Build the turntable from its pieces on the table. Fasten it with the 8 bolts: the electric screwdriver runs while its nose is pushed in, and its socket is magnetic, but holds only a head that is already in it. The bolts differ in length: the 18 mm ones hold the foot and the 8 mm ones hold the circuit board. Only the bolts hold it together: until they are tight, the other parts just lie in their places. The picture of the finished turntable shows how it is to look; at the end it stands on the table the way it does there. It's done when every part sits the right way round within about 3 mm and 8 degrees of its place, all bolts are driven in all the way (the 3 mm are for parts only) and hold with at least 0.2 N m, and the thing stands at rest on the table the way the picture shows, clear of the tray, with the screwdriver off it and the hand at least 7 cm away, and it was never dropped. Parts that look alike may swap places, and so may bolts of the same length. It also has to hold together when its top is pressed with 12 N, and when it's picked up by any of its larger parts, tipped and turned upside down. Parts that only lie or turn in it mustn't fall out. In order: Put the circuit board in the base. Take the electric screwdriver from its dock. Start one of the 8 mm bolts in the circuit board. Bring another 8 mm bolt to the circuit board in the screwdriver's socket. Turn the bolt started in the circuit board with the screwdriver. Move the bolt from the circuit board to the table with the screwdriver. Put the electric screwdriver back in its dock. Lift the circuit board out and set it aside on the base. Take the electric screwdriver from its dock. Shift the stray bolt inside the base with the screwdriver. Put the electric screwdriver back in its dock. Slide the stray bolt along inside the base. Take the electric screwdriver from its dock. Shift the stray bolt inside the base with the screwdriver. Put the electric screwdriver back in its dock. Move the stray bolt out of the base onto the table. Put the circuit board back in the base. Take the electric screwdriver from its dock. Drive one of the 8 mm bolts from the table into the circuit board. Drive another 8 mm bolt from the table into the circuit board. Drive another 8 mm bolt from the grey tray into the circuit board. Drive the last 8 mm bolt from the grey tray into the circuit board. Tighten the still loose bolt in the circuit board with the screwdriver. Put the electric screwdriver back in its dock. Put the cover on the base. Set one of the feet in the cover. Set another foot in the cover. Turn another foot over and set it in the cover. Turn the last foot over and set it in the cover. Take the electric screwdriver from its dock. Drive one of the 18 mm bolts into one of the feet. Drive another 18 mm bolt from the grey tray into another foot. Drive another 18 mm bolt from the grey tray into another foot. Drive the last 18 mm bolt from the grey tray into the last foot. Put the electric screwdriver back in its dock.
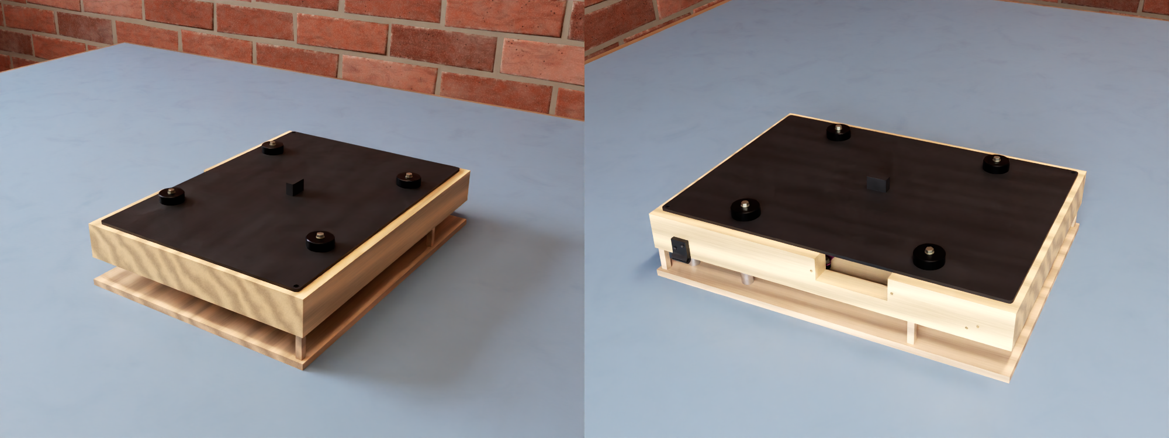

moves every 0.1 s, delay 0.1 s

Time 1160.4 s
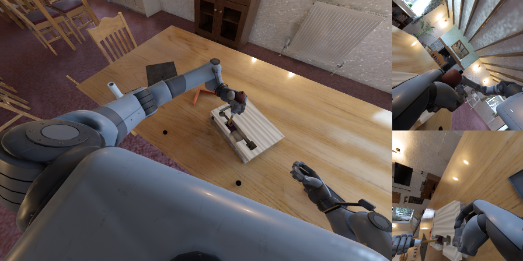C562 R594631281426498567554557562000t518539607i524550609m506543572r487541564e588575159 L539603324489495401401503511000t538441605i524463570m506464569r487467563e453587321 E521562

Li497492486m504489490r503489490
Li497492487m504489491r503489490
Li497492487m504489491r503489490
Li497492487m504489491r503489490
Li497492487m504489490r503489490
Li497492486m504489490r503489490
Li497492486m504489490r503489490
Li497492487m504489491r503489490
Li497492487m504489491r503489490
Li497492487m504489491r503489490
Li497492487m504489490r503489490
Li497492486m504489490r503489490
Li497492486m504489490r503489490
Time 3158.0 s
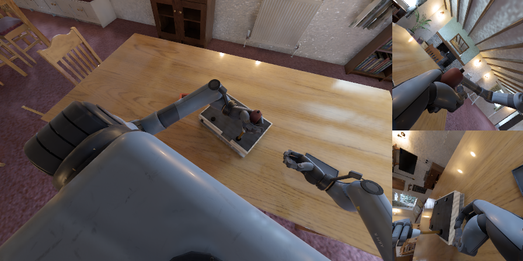C562 R590635290405500532527554579000t517539608i524550609m506544572r487541564e603586176 L552601299510500401401501490000t538442605i524463570m506464570r488468564e443610304 E535562

Li500491486m501492488r500490491
L500504500i500491486m501492488r500490490
Li500491486m501492489r500490490
Li500491486m501492489r500490491
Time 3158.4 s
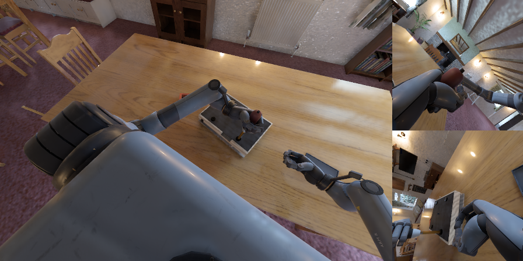C562 R590635290405500532527554579000t517539608i524550609m506544572r487541564e603586176 L552602299510500401401501490000t538442605i524463570m506464570r488468564e443610304 E535562

Li500491486m501492489r500490491
Li500491486m501492489r500490491
Li500491486m501492489r500490491
L500504500i500491486m501492489r500490491
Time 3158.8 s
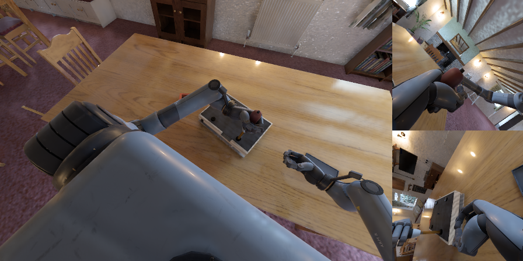C562 R590635290405500532527555579000t517539608i524550609m506544572r487541564e603586176 L552602299510500401401501490000t538442605i524463570m506464570r488468564e443610304 E535562

Li500491486m501492489r500490491
Li500491486m501492489r500490491
Li500491486m501492489r500490491
Li500491486m501492489r500490491
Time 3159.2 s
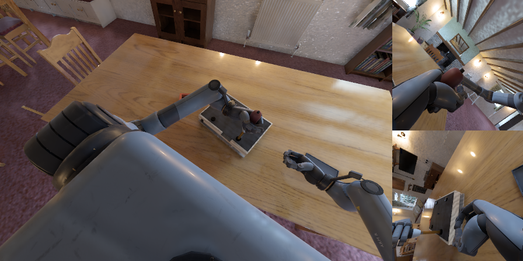C562 R590635290405500532527555579000t517539608i524550609m506544572r487541564e603586176 L552602299510500401401501490000t538442605i524463570m506464570r488468564e443610304 E535562

Li500491486m501492489r500490491
L500504500i500491486m501492489r500490491
Li500491486m501492489r500490491
Li500491486m501492489r500490491
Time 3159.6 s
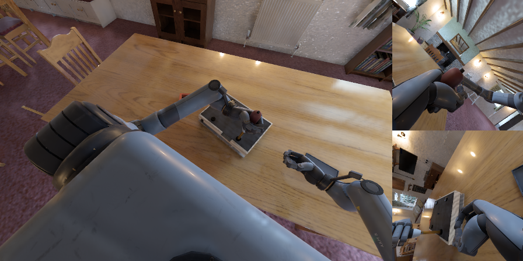C562 R590635290405500532527554579000t517539608i524550609m506544572r487541564e603586176 L552602299510500401401501490000t538442605i524463570m506464570r488468564e443610304 E535562

Li500491486m501492489r500490491
Li500491486m501492488r500490491
Li500491486m501492488r500490491
Li500491486m501493488r500490490
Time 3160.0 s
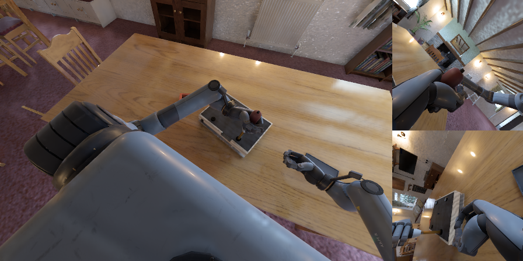C562 R590635290405500532527555579000t517539608i524550609m506544572r487541564e603586176 L552602299511500401401501489000t537442605i524463571m506464570r488468565e442610303 E535562

Li500491485m501493488r500491490
Li500491486m501492488r500490490
Li500491485m501492488r500490491
Li500491485m501492488r500490491
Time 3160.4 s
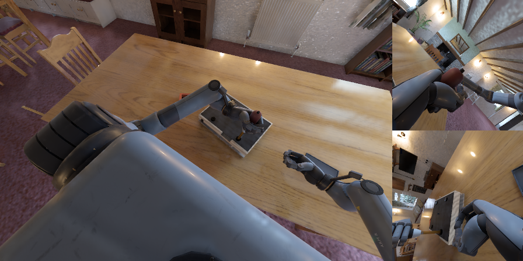C562 R590635290405500532527555579000t517539608i524550609m506544572r487541564e603586176 L552602299511501401401501489000t537442605i524463571m506464570r488468564e443610304 E535562

L500504500i500491485m501492488r500490491
Li500491485m501492488r500490491
Li500491485m501492488r500490491
Li500491485m501492488r500490491
